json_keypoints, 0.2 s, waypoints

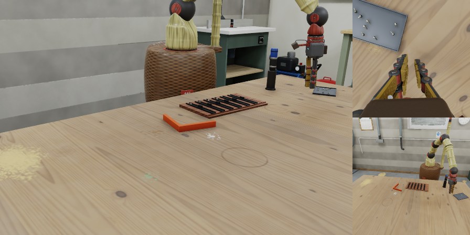R 420 504 58, -3 8 -100, 96 -26 -5, 15. Base. Camera 1772 -334 389, -93 17 -32, 17 98 2
{"arm": {"points": [424.4, 494.7, 177.6, 403.4, 508.8, 59.0, 437.0, 499.7, 57.1]}, "base": [0.0, 0.0, 0.000]}

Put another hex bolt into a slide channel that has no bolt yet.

{"arm": {"points": [416.0, 573.9, 171.6, 396.2, 593.1, 53.6, 428.8, 580.9, 51.2]}, "base": [-0.2, 0.3, 0.000]}
